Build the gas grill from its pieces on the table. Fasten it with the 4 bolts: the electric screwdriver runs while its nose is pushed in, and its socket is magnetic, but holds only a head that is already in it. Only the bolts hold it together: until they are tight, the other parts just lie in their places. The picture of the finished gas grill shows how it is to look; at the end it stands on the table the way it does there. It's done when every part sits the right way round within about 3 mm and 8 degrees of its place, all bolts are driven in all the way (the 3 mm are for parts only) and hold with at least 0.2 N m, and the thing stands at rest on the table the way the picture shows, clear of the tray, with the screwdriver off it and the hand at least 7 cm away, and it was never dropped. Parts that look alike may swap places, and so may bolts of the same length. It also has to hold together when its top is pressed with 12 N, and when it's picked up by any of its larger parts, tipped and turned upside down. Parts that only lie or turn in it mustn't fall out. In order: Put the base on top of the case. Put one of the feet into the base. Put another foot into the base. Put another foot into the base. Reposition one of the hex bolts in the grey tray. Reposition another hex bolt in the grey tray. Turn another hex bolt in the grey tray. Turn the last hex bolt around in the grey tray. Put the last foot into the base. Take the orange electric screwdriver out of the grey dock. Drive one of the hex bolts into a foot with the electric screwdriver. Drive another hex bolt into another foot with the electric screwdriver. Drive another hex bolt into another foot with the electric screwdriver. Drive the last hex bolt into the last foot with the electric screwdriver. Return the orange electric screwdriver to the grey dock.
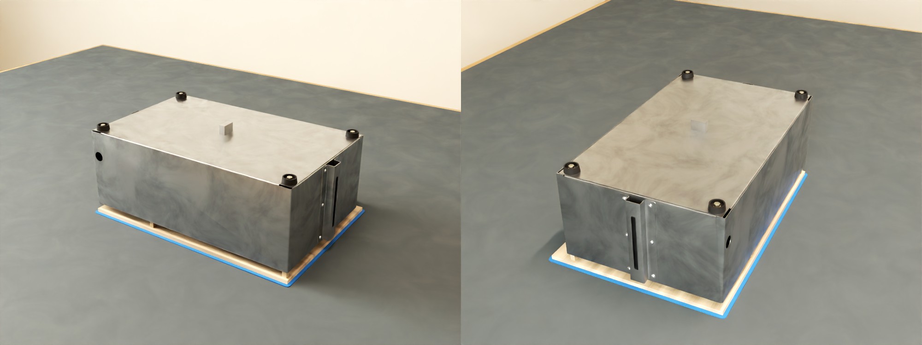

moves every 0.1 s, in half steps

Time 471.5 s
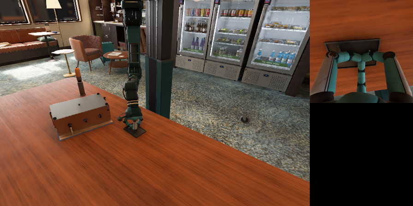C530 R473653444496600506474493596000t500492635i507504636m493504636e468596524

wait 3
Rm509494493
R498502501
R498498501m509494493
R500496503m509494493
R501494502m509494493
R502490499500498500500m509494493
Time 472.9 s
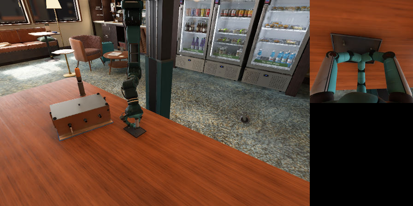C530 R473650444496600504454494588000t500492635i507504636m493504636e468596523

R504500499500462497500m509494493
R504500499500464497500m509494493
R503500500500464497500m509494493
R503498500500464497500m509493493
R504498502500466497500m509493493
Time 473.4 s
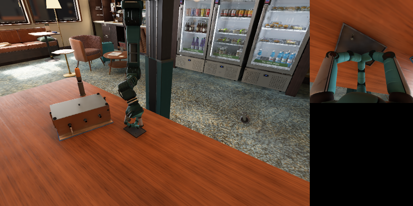C530 R475649444497600503426496567000t500492635i507504636m493504636e467595520

R506500501500466497500m509493493
R504502499499464498500m508493493
R504502499499464498500m508493493
R503500500499464496500m508493493
R503500500499464496500m508493493
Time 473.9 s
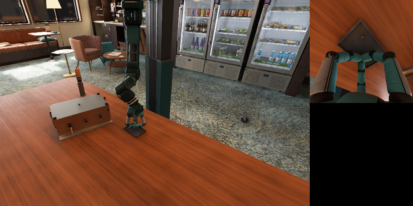C530 R476650444499600501407499538000t500492635i507504636m493504636e466594516

R501502502500468497500m508493493
R501502502500474497500m508493493
R500506500499482498500m508493493
R500514500i492494492m508493493
R500514500i492494492m508493493
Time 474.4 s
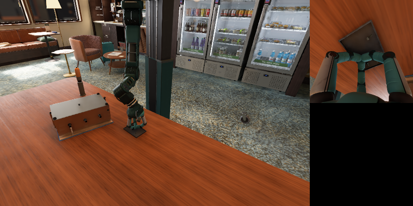C530 R476652444500600500402500521000t500492635i507504636m493504636e465593513

R500508500i492494492m508493493
Ri492494493m508493493
Ri492494493m508493493
R500500500i492494493m508493493
Ri492494492m508493493
Ri492494492m508493493
Ri492494493m508492493
Ri492494493m508492493
Ri492494493m508492493
Ri492494493m508492493
Rt500506496i494495494m506494494
Rt500502499i497498498m503497498
Rt500499500i501500500m499500500
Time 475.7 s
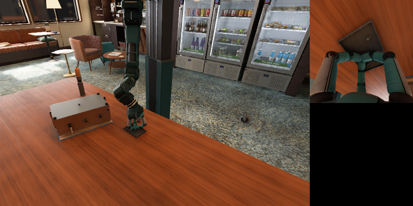C530 R476652444500600500402500521000t500492636i507504636m493504636e465593513

hold
Rt500498500i502501500m498501500
Rt500497500m498501500
Rt500494500i505503500m495503500
Ri505503500
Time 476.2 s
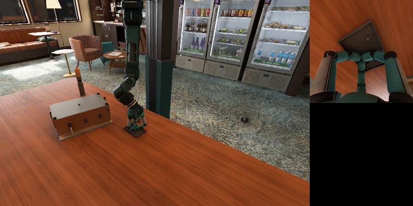C530 R476652444500600500402500521006t500488636i510505637m490506636e465593513

Rt500497501
Rt500499501
hold
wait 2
R500498500
R500496500t500498500i501501500m498501500
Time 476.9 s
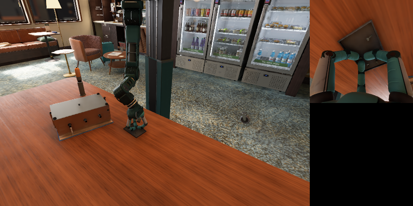C530 R476652444500600500402500521014t500485637i514508637m487508636e465593513

R500492500
R500488500
R500486500
R500486500
R500490500
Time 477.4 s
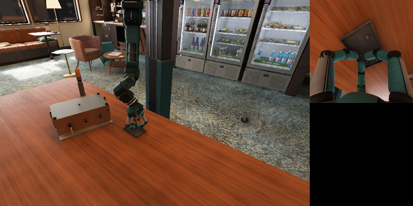C530 R476649444500600500402500521018t500483637i515508637m485509636e465593513

hold
hold
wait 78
R500490500500498500500
R500482497501494502500
R501482492501482502500
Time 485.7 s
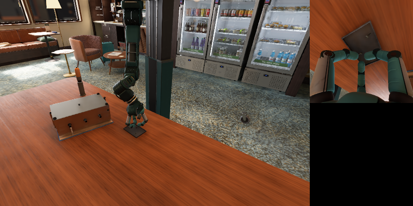C530 R476646444499600500402499517018t500483637i515508637m485509636e465593513

R502488486501470504500
R503494482501466504500
R505496478501464504500
R504496476501464504500
R504498476500464503500
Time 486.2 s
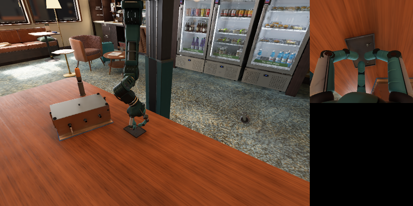C530 R477645438495600500401495484018t500483637i515508637m485509636e465588502

R506498475500462503500
R507498474498462504500
R507498474497464502500
R509500475498464501500
R509500475500464503500
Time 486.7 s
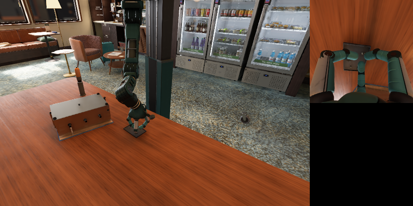C530 R479645431494600496413493450018t500483637i515508637m485509636e467581491

R507500477498464504500
R508498478497464502500
R507498479497462502500
R506500482498462504500
R506500485500464503500
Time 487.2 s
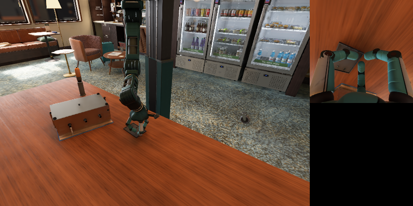C530 R481645425493599492437489423018t500483637i515508637m485509636e470573482

R504500486500464503500
R503500488498464504500
R501498489499464506500
R500498490499464506500
R497498492498464504500
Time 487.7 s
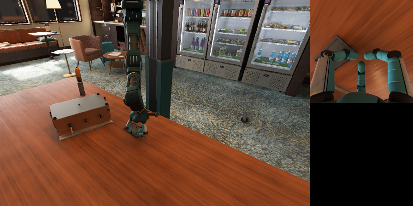C530 R481645422493599488467486407018t500483637i515508637m485509636e474566475

R496500495501464504500
R496500495501462504500
R496498495501462504500
R494498499501464504500
R494498499501464504500
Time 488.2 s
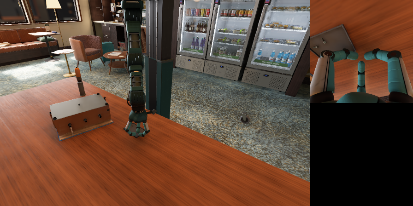C530 R480644421494599486503487401018t500483637i515508637m485509636e476562473

R494500499502464503500
R496498498501464502500
R496498501501464502500
R497500502502464503500
R497500502502464503500
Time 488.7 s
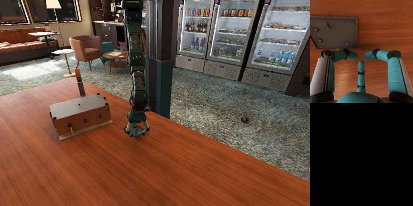C530 R479644421497599487537489408018t500483637i515508637m485509636e478563474

R497500502501464502500
R498502504501462502500
R499500506502462503500
R499502508504464502500
R499500508504464502500
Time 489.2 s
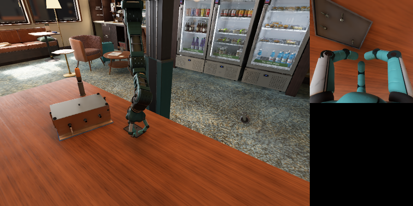C530 R479645422500599489567492426018t500483637i515508637m485509636e479569478

R500502510502464503500
R500502510501464502500
R498502514502464503500
R498500517502464503500
R498500517502464503500
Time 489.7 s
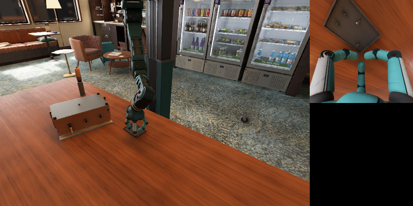C530 R478645426501600492589495454018t500483637i515508637m485509636e480576486

R498502517504464505500
R498502517502464506500
R497502518501464507500
R494504518502466509500
R494506515502470506500
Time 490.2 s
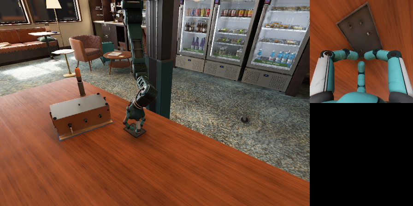C530 R477645431497600494599502486018t500483637i515508637m485509636e480583495

R497514510501482504500
R500522503
R500516500500500500500
hold
R500500500
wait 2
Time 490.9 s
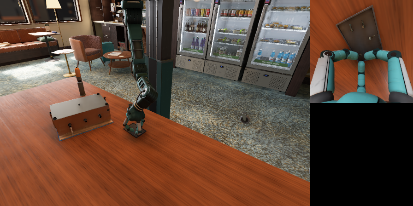C530 R477649432497600494600503491018t500483637i515508637m485509636e480584497

hold
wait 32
Rt500503500i498499500m502499500
R499502498500496500500t500502499i497499499m502499499
R497504500500490500500t500505497i494497496m505497496
R498506501500492500500t500506496i491495494m508495495
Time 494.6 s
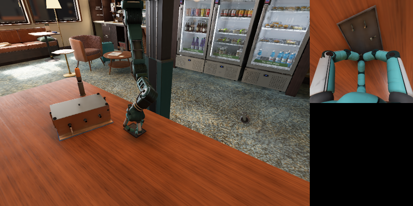C530 R477649432497600494600503496010t500486635i511506635m488507634e479584497

R500506500t500507496i491495494m509495494
R500506500m507496496
R500508500t500497503i505503504m497502504
R500510500t500496504i505503505
R500508500
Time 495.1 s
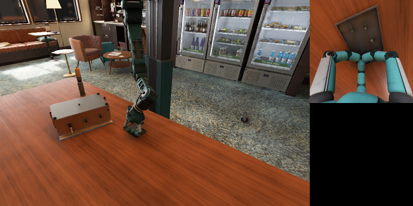C530 R477652431497600494600503496007t500487636i510506635m490506635e479585497

R500508500
R500510500
hold
hold
Rt500502500i499500501m501499501
Rt500505500i497498501m504498501
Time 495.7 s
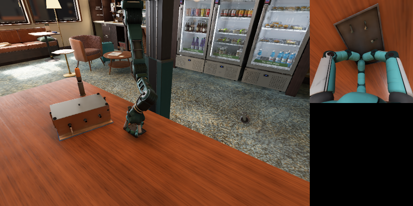C530 R477653431497600494600503496007t500488636i510506636m490506636e479584497

hold
Rt500505500i497498501m504498500
Rt500500499i499500500m501499499
Rt500503498i496498497m505497496
Rt500505495i492495493m508495492
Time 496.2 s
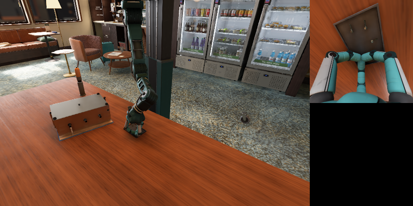C530 R477653431497600494600503496001t500491636i508505636m493504636e479584497

Rt500507495i491495493m510495492
hold
Rt500506496m509495493
hold
hold
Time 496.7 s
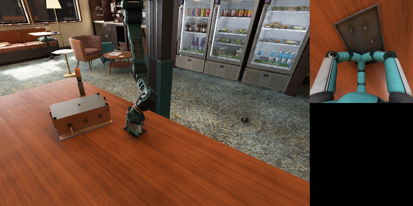C530 R477653431497600494600503496000t500492635i508504635m493504635e479584497

hold
hold
hold
R498498501
R498496501
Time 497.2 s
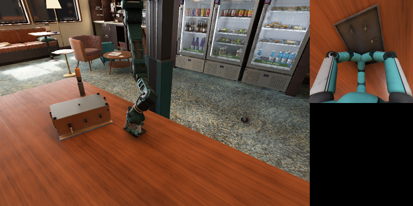C530 R477652431497600494600503496000t500492636i507504635m493504635e479584497

R500494500
R500492500m508496494
R500486500500502500500
R502486499500512497500
R503492498501524494500
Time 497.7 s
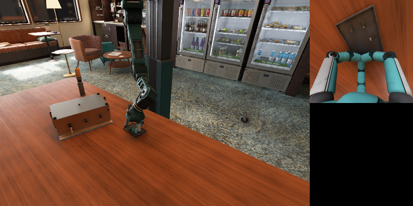C530 R477650431498600494599501490000t500492636i507504634m494504635e479584497

R503500498501532494500
R503502495499536496500
R503502495499536496500
R502502496500536497500
R501500494499536498500
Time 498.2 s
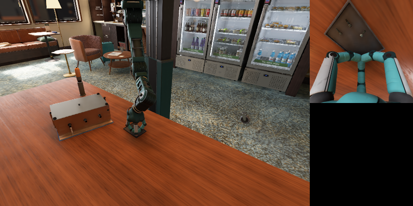C530 R478650430499600494590498457000t500492636i507504634m494504635e480579490

R499500493498536497500
R499502496499536498500t500506495
R499500496499536498500
R501498494499536498500
R499500496497534500500
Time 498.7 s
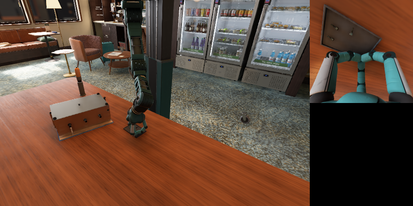C530 R478650428498600492570496429000t500492636i507504634m494504635e479574483

R499500496497534500500
R500500497497536500500
R500500500498536501500m507496495
R500502500499536498500
R502500499499536498500
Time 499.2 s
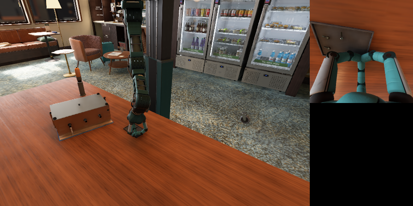C530 R477651428495599491542494409000t500492636i507504634m494504635e478569479

R502500499497536500500
R503500500497536500500
R502500503499536498500
R504500502499536496500
R504500502499534496500
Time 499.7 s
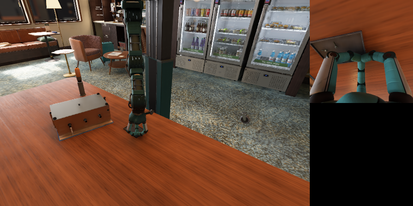C530 R478651428493599491508492401000t500492636i507504634m494504635e476567476

R504500502500534497500
R504500502500536497500
R504500502499536496500
R504502505499536496500
R504500505500536497500t500506494
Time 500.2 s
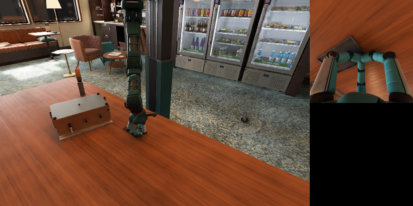C530 R480651429493600494474492404000t500492636i507504634m494504635e474568477

R504498505500536497500i493495495
R504498505500536497500
R502498506500534497500i493495495
R501498507500534497500i493495495
R501498507500536497500i493495495
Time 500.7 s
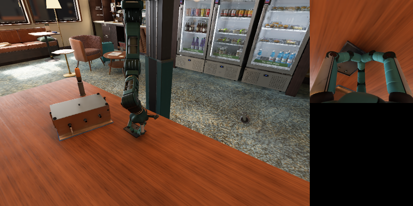C530 R480650431493600497443494418000t500492636i507504634m494504635e471573481

R499498508500536497500i493495495
R497498510500536497500t500507494i493495495
R496500511502536499500i493495495
R497500510500536500500i493495495
R497498510500536500500i493495495
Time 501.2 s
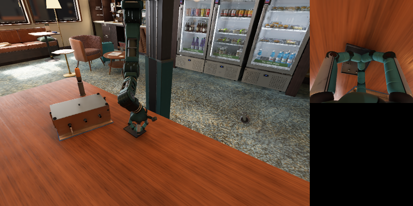C530 R480650434494600500418495443000t500492635i506504635m494504635e468579488

R497500512500536500500i493495495
R497500512500536500500i494495495
R500500513500536497500i494495495
R499498511499536498500i494495495
R499498511499536498500i494495495
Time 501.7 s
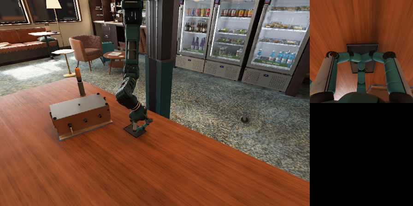C530 R479650437495600502403495475000t500492635i507504635m494504635e467585496

R502500512499534498500i494495495
R502500512499534498500i494495495
R502500509498536497500i494495495
R502500506498536497500i494495495
R504500505498534497500i494495495
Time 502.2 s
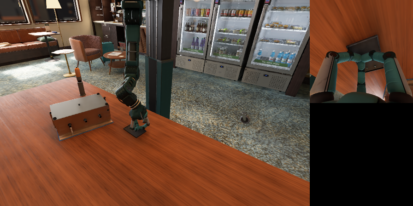C530 R480649439498600502400498509000t500492635i507504635m494504635e466589505

R502502503496530495500i494495495
R501506502498520497500i494495495
R501512502499510498500i494495495
R500514500i494495495
R500512500i494495495
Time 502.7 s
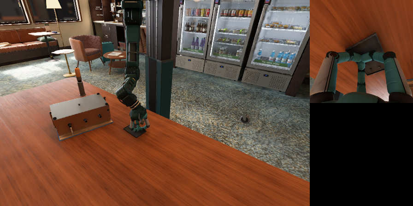C530 R481652439500600500402500522000t500492635i507504635m494504635e466591509

R500506500i494495495m506496496
Ri494495495m506496496
Ri494495495m506496496
Ri494495495m506496496
Ri494495495m506496496
Ri494495495m506496496
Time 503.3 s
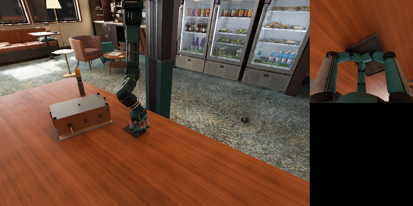C530 R481652440500600500402500521000t500492635i507504635m494504635e466591509

Ri494495495m506496496
Ri494495495m506496496
Ri494495495m506496496
Ri494495495m506496496
Rt500503497i497498498m503498498
Rt500499500i500500501m499500500
Ri501501500
Rt500498500i502501500m498501500
Rt500498500i503502500m498501500
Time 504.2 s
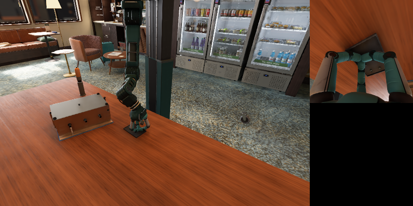C530 R481652440500600500402500521001t500491636i507504635m493504635e466591509

Rt500496500i504502500m496502500
Rt500495500i505503501m495503501
hold
Rm497502501
Rt500499501i502501501
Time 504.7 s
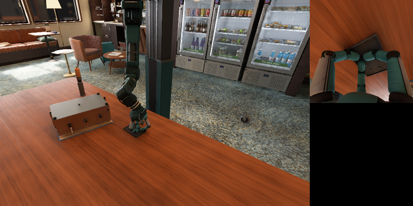C530 R481652440500600500402500521013t500485636i513508636m487508636e466591509

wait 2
R500498500
R500496500t500499500m499501500
R500492500t500498500i501501500m498501500
R500490500
R500488500
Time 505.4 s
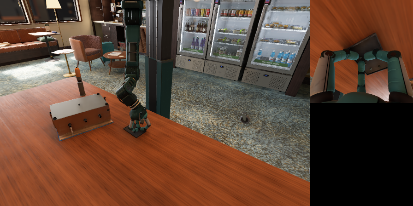C530 R481651440500600500402500521017t500483637i514508636m485508637e466591509

R500486500
R500488500
hold
hold
hold
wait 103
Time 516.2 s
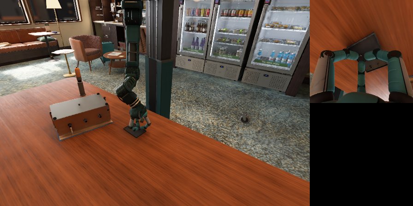C530 R481649439500600500402500521018t500483637i515508636m485509637e466591509

R500496500
R500486500
R495478507500502500500
R484474525500508500500
R473476547499516498500
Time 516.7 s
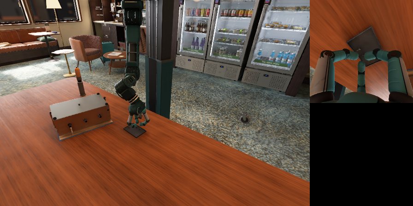C530 R478644443500600500403500526018t500483637i515509636m485509637e466592512

R461482567498526497500
R454488580498532497500
R452492584499534498500
R452494584499534498500
R452494581500534500500
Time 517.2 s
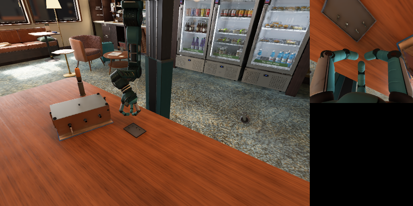C530 R465641465503600497416504553018t500483637i515509636m485509637e466597536

R449492581503534500500
R447490581503534500500
R443488579501534502500
R440490576502534503500
R439492574502532503500t500499500i501501500m499500500
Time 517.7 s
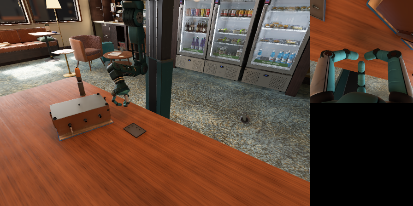C530 R450638486502600497437504578018t500483637i515509636m485509637e475597553

R439494574502530506500
R439496574502532506500
R439496574502532503500
R437498575502534503500
R438502573502534503500
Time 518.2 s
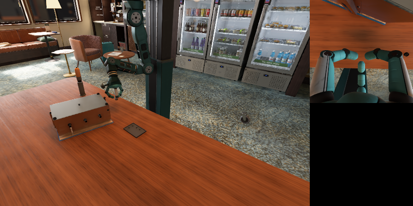C530 R433636507498600497465503594019t500482637i516509636m484509637e487595550

R438506573504534502500
R436508571504534502500
R437512568503534500500
R435516569503534500500
R434522571503534498500
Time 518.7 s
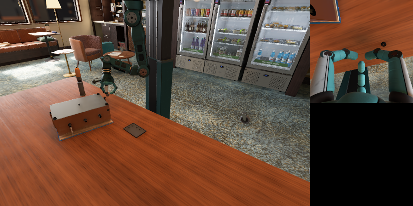C530 R416639526498600498497502600019t500482637i516509636m484509637e482596541

R435528569503532498500
R442532559503526498500
R460536540503516498500
R477536523503508500500
R492530509503504500500
